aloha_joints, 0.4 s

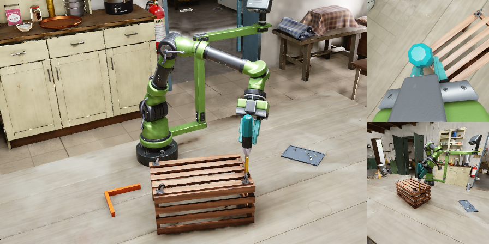R joints -9 21 29 87 -75 89 69, 462 133 271, 43 -43 -79, -71 -70 0, 29. Camera 1514 -548 981, -81 36 -46, 42 90 -4
[-0.164, 0.365, 0.508, 1.514, -1.315, 1.554, 1.203, 0.31]

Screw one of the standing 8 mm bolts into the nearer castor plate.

[-0.165, 0.357, 0.506, 1.494, -1.310, 1.573, 1.173, 0.00]
